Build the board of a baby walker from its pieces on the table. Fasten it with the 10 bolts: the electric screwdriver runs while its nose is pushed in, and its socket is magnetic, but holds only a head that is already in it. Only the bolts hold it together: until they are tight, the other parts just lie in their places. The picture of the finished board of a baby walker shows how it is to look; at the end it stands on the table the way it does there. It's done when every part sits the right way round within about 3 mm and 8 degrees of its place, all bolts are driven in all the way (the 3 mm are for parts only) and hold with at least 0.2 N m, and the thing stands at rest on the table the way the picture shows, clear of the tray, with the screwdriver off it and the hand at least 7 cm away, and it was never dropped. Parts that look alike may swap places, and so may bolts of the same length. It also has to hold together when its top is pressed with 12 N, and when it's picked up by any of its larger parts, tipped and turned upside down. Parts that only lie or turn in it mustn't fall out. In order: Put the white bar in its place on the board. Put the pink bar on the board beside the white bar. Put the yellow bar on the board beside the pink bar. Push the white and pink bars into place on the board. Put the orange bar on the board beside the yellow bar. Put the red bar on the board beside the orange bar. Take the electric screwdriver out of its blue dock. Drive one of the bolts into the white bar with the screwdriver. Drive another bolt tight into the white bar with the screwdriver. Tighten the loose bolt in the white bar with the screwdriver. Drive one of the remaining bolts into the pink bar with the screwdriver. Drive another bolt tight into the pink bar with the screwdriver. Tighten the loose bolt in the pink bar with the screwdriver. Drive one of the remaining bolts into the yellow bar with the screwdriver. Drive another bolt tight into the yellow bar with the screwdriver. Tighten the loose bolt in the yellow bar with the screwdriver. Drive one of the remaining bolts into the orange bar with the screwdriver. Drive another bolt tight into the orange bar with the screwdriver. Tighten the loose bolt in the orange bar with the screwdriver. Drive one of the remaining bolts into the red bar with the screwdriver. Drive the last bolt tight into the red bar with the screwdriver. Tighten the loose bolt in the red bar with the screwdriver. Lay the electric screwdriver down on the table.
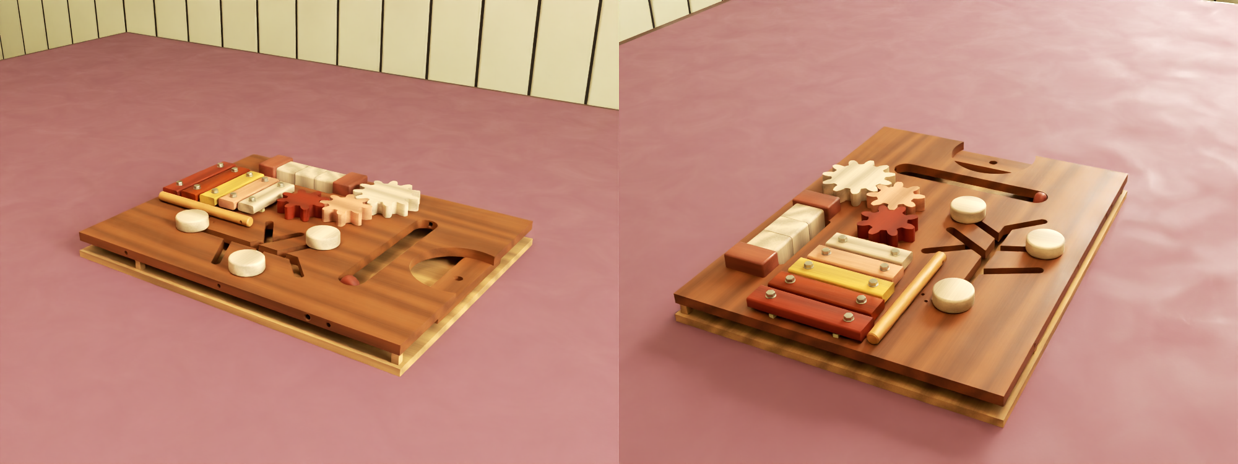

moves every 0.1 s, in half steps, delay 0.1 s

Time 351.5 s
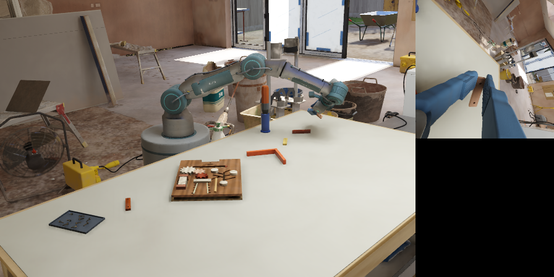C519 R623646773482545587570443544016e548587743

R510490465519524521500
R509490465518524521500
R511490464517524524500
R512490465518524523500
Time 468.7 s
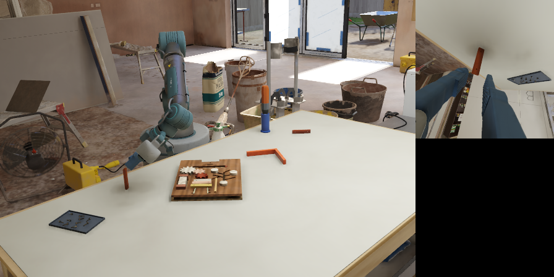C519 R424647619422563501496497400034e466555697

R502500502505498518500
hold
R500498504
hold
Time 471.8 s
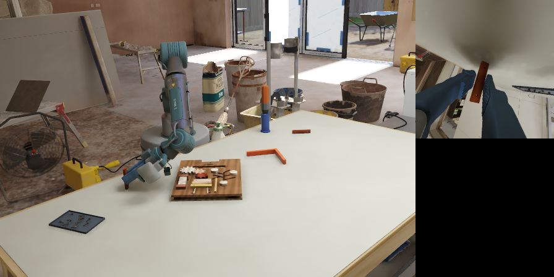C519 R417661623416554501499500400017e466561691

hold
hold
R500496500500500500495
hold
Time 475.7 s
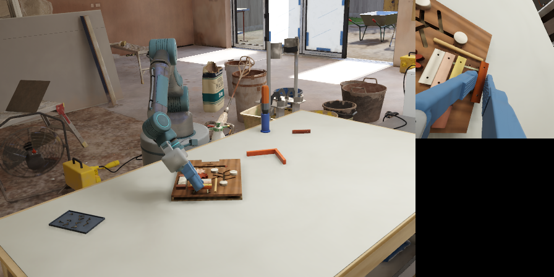C519 R487659594553580472494471405016e456558694

hold
hold
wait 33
R500498502
R500504502
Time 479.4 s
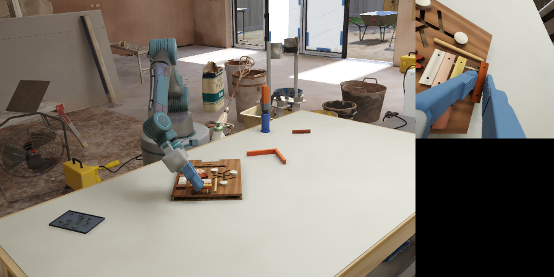C519 R487659594553580472494471404016e456558694

R502510502
R501512504
R500510504500502500500
R500506502
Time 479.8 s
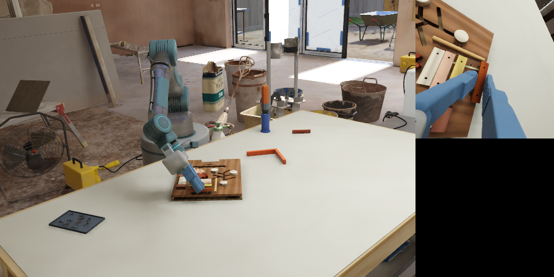C519 R487662594553580472494471404016e456559693

R500502502500500500515
R500500502500500500504
hold
hold
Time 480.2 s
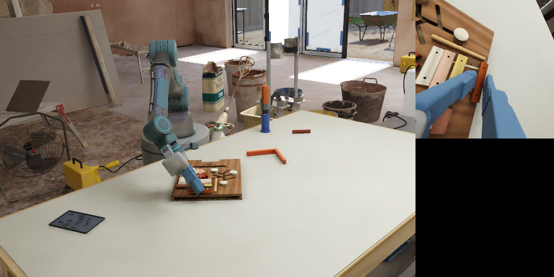C519 R487662594553580472493471404020e456559693

R502502504500500502500
R504502504509500513500
R504502502517502524500
R502500500521502528500
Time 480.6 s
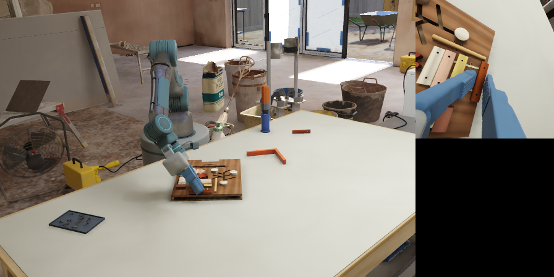C519 R487663595547585476495476403020e458560692

R500496500522502530500
R498496500523504531500
R500498500521504530500
R498498500522502530500
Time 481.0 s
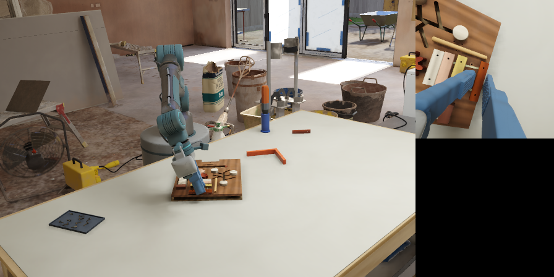C519 R487663594527596491496492400021e465566687

R498498502523502530500
R500498502523502531500
R500498502519502529500
R498500506511502517500
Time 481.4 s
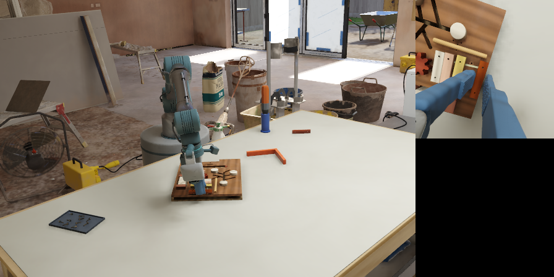C519 R487663594508599506495506400021e470575682

R497500510
hold
hold
hold
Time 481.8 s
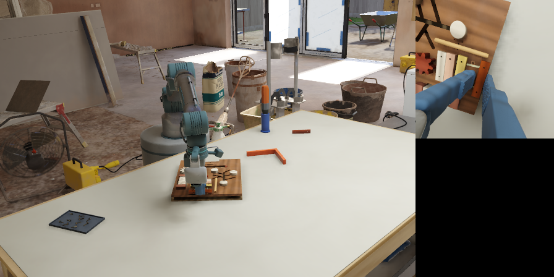C519 R487664595501599511494511401021e472579680

hold
hold
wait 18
R500496506
R501496514
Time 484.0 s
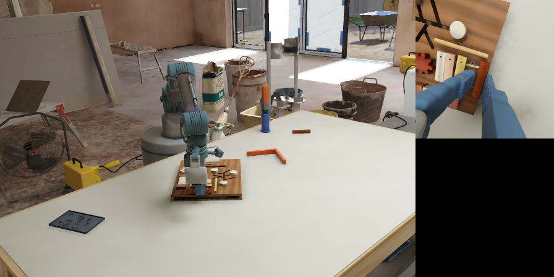C519 R487664595501599511494511401021e472579680

R501496520
R501496524
R501496522
R501496522
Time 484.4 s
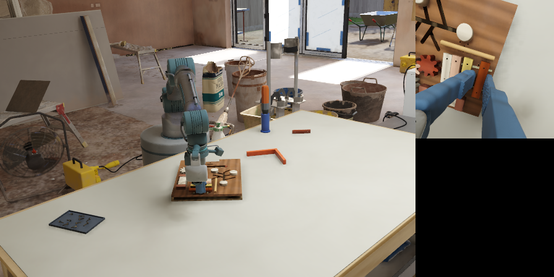C519 R487663599501599510494510401021e472574683

R501498518
hold
hold
hold
hold
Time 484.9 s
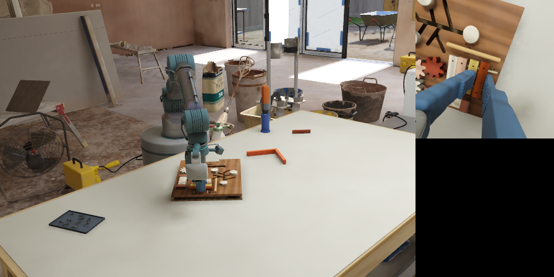C519 R487664601501599510494511401021e472572684

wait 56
R500496502
R500494498
R500490496
R500484496
R500478500
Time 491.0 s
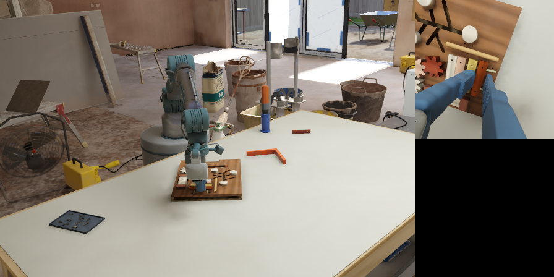C519 R487662600501599511494511401021e472573684

R500474502
R500468504500498500532
R502460506500494498500
R511454519500484498500
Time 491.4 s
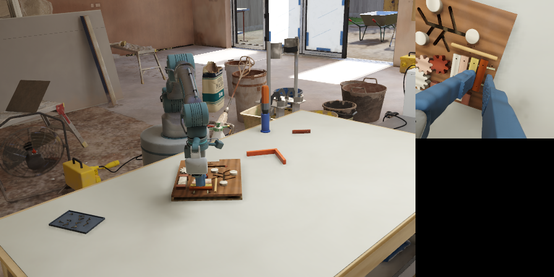C519 R487656600501599511496511401030e472571685

R524452539500472496500
R536460556500466494500
R542472567500464494500
R546484570501462494500
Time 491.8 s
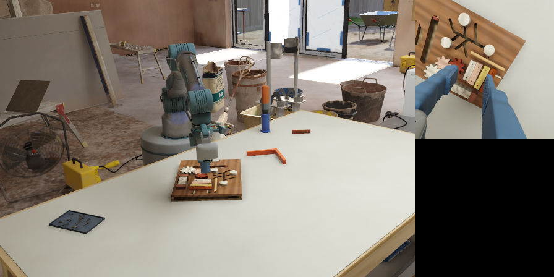C519 R493649608502599511516510402053e473563691

R547490572501462494500
R547494571502462492500
R547496572501462492500
R548496571501462494500
